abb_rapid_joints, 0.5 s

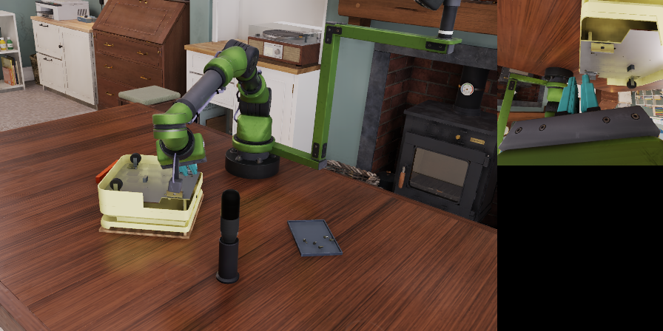R joints -32 52 -17 59 -64 152 81, 385 132 919, -59 -41 -70, 70 -68 -20, 10. Camera 1057 870 1362, -70 -59 -40, -66 75 5
MoveAbsJ [-31.7,51.7,-17.2,59.1,-63.7,152.3,81.2], vmax, fine, tool0;
g_MoveTo 10.1;

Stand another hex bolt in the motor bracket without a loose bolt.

MoveAbsJ [-32.3,46.1,-11.0,62.6,-66.2,157.3,63.3], vmax, fine, tool0;
